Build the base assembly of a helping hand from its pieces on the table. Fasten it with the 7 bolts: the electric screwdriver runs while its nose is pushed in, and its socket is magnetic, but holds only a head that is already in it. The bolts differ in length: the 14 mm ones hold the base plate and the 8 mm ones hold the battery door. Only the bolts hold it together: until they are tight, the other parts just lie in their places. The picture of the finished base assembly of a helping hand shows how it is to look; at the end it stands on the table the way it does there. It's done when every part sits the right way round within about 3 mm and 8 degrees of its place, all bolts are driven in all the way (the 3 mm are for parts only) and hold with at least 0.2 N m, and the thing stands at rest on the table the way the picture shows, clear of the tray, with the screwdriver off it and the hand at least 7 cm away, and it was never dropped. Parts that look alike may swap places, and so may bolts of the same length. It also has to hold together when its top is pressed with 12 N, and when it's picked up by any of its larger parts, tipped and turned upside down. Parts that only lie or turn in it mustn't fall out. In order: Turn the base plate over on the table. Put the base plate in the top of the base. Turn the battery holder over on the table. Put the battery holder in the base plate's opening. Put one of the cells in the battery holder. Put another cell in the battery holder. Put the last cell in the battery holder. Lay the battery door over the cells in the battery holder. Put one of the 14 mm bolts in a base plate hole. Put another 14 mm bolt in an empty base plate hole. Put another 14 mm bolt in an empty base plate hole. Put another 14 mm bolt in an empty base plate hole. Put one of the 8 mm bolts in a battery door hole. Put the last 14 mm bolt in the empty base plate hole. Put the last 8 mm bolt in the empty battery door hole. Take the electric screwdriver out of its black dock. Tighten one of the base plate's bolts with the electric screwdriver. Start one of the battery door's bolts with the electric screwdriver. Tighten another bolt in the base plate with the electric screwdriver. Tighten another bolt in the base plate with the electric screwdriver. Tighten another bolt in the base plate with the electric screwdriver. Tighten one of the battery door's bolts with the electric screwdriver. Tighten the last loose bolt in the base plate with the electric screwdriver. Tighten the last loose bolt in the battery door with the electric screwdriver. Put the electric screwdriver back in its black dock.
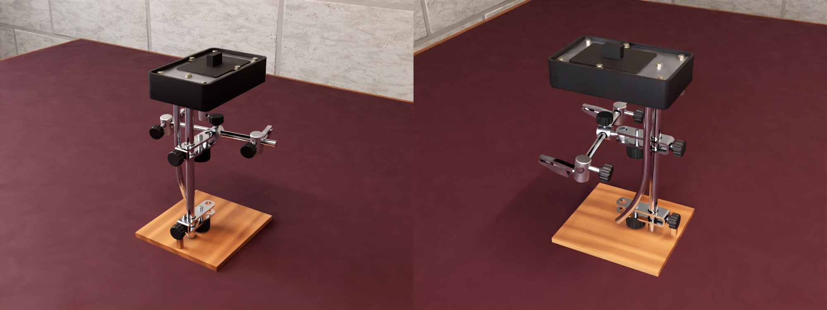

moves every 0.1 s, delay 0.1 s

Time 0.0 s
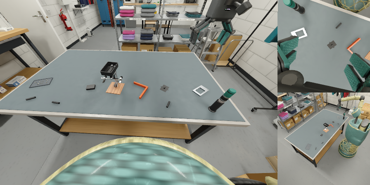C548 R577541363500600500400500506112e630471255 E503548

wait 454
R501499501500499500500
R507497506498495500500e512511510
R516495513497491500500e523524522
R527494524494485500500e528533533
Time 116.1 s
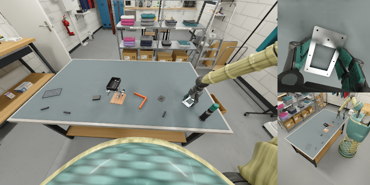C548 R613666373500600500446500584069e637510309 E503548

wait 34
R499494500
R498485500
R498474502e502487486
R500464505e505486481
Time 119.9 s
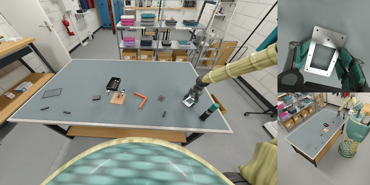C548 R613662374500600500446500584069e637506306 E503548

R503458509e506485478
R505455513e506486478
R506454515e505488479
R507453515
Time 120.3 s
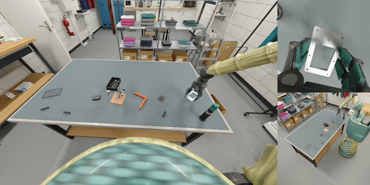C548 R614647377500600500446500584069e639501298 E503548

R506454515500500499500e502489483
R505455515
R505456514
R505455515e499491489
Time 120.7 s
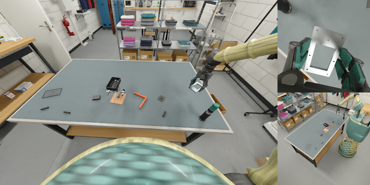C548 R617626384500600500446500584069e640496291 E503548

R504455515
R504457513
R503465511e498494494
R503476508
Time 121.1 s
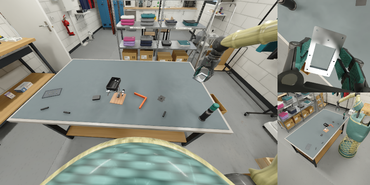C548 R619607390500600500446500584069e639491286 E503548

R502487504
hold
hold
R499499500
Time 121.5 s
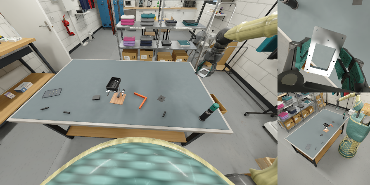C548 R620601392501600500446500584069e639491285 E503548

hold
hold
hold
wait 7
R498498501 B500500504
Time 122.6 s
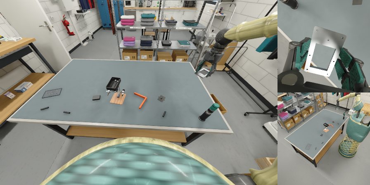C548 R620601392501600500446500584069e639491285 E503548

R492498505500499500500 B500500515
R480499513500497500500 B500500529
R468499520500495500500 B500500542
R463499521500494499500e482500524 B500500553
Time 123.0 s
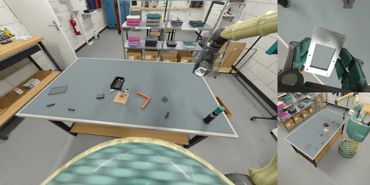C548 R614601396500600500444500583069e637491286 E503548

R464497519500495499500 B500500562
R470498516500496500500 B500500568
R477499512501496500500 B500500571
R484499508 B500500572
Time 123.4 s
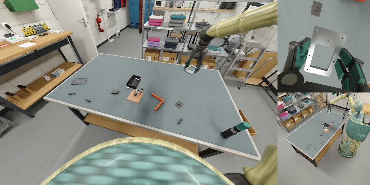C548 R600601405501600500437501578069e627490300 E503548

R491498503500499501500 B500500570
R500498498 B500500563
R511498493501501500500 B500500555
R520498489501503500500e514501486 B500500543
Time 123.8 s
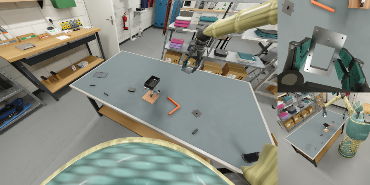C548 R599601405500600500437501577069e628491298 E503548

R527498484500505500500 B500500530
R534499479500505500500 B500500516
R537498477500505501500e522501474
R533498478500505501500
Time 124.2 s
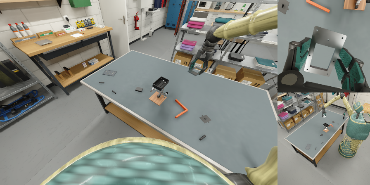C548 R612601398501600500442500581069e633490293 E503548

R523499484500504500500
R511499492499502499500e506500491
R502498497499501499500
R500498499
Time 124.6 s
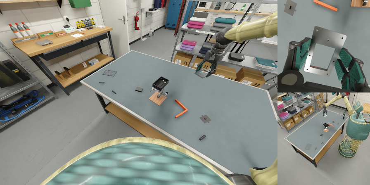C548 R621601392500600500446500584069e639491285 E503548

hold
hold
hold
R498498501
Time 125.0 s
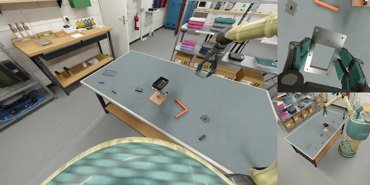C548 R621601392500600500446500584069e639491285 E503548

R499498499
R500499499
hold
hold
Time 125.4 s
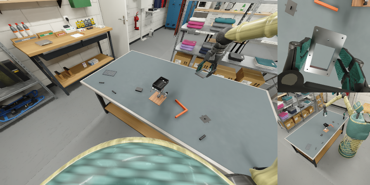C548 R621601392500600500446500584069e639491285 E503548

hold
hold
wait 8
R496497498500497500500
R492495495500492500500
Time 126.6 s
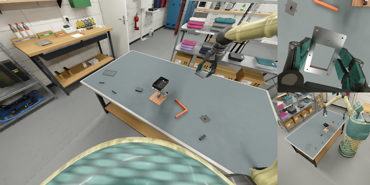C548 R621601392500600500446500584069e639491285 E503548

R487492492500485500500
R483491490500479500500e508503491
R480491489500475500500
R479490489500474500500
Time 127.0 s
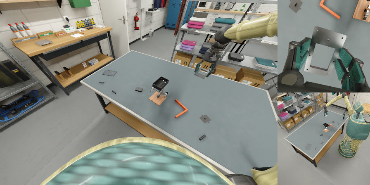C548 R615598389501600500426500567069e641491282 E503548

R479489489499473500500e509504493
R479489489499473501500
R479490489500473501500
R479490489500474500500
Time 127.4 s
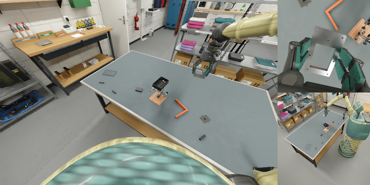C548 R606594384500600500405500531069e644493279 E503548

R478490489500474500500e506505496
R478490491500474500500
R479493491499473500500
R479494491499473501500e505506501
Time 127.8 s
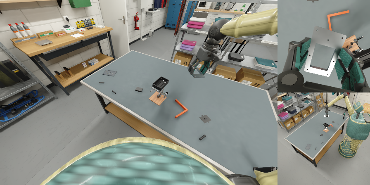C548 R596590380501600501400501491069e646494277 E503548

R479495492500473501500
R480496493500473500500e504507503
R480497495500474500500
R479498497500474500500
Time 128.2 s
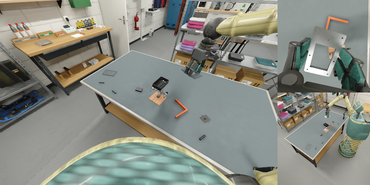C548 R587589376500600500413500451069e648496278 E503548

R480499498500474500500
R480501498500473500500e502508511
R480502500500473501500
R481503502500474501500
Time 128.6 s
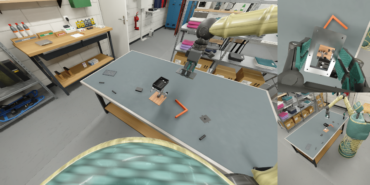C548 R579589375500600500440501420069e648499282 E503548

R479504503500474500500
R477505503500473500500e494506517
R477507504500473500500
R479509506500473500500
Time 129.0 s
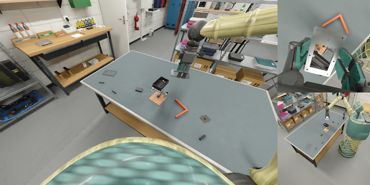C548 R570592377500600500477500403069e646501289 E503548

R479510507500474501500e494510520
R479510507500474501500
R480511507500474500500
R479510507501473500500
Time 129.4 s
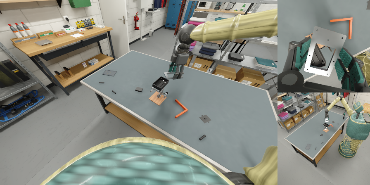C548 R560596380500600500518500402069e643505298 E503548

R478510508501473500500e492511520
R478511507500473500500
R478515507500474501500
R478518508500476501500
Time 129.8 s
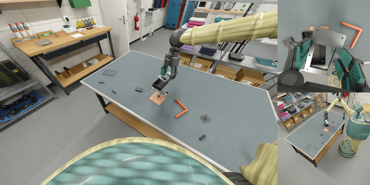C548 R551602384500600500557500418069e638508307 E503548

R484520506500482500500
R492521504500490500500e497512513
R498514501
R500505500
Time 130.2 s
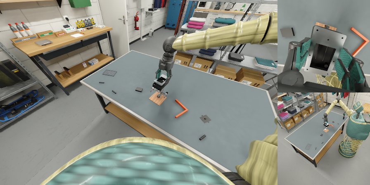C548 R546611386500600499574500433069e634513315 E503548

R499500499
R499499499501500500500
hold
hold
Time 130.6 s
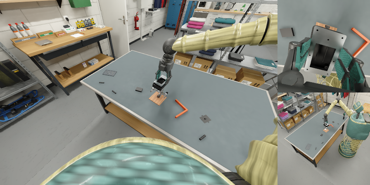C548 R546612386500600500574501433069e635514315 E503548

hold
hold
hold
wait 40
R498501500
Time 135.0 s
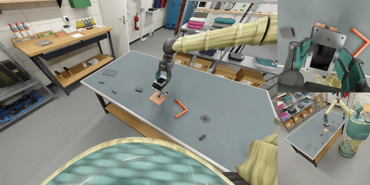C548 R546612386500600500574501433069e635514315 E503548

R497503499500499499500
R497504499
R497504499
R498503499
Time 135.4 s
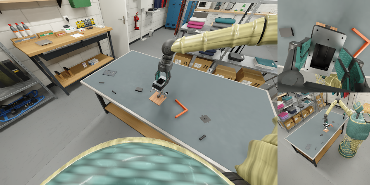C548 R544614386500600500574500433069e633514317 E503548

R499501499
R500500499
hold
R500500500
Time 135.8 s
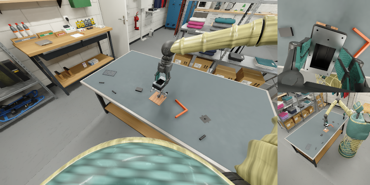C548 R544615386500600500574500433069e633514317 E503548

hold
R499500500
hold
R499500499
R500500500
R500500500
